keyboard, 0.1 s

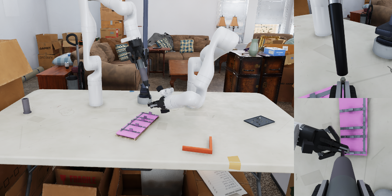R -32 266 1325, 25 96 -13, -85 28 44, 38. L 27 490 1289, -63 34 70, 74 0 67, 2. Camera 585, 0 33 94, 100 0 0

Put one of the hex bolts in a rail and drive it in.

R> d5 f2 w5 i2 e2 j3 x10 L> a6 f2 w9 k1 l1 x2
